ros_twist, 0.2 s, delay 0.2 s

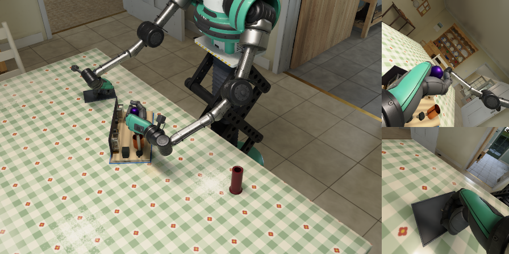R 497 -310 -1, 12 -27 -96, -91 -42 0, 0, tips 18 39 106, 19 52 108, 6 44 69, -10 41 61, -21 40 55. L 497 107 199, -51 -86 8, -86 49 -13, 0, tips 35 -64 102, 20 -37 69, 5 -36 69, -9 -32 64, -22 -30 62. Base. Camera 989 1219 1069, -43 -64 -63, -83 56 -1

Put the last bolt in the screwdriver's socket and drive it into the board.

right_twist: {linear: {x: 0.001, y: 0.008, z: 0.049}, angular: {x: 0.04, y: -0.02, z: 0.13}}
right_gripper: {position: 0.000}
right_thumb: {thumb_x: 0.000, thumb_y: 0.000, thumb_z: 0.000}
right_index: {index_x: 0.000, index_y: 0.000, index_z: 0.000}
right_middle: {middle_x: 0.000, middle_y: 0.000, middle_z: 0.000}
right_ring: {ring_x: 0.000, ring_y: 0.000, ring_z: 0.000}
right_little: {little_x: 0.000, little_y: 0.000, little_z: 0.000}
left_twist: {linear: {x: -0.003, y: 0.003, z: 0.045}, angular: {x: 0.00, y: 0.00, z: 0.00}}
left_gripper: {position: 0.000}
left_thumb: {thumb_x: 0.000, thumb_y: 0.000, thumb_z: 0.000}
left_index: {index_x: 0.000, index_y: 0.000, index_z: 0.000}
left_middle: {middle_x: 0.000, middle_y: 0.000, middle_z: 0.000}
left_ring: {ring_x: 0.000, ring_y: 0.000, ring_z: 0.000}
left_little: {little_x: 0.000, little_y: 0.000, little_z: 0.000}
cmd_vel: {linear: {x: 0.000, y: 0.000}, angular: {z: 0.00}}
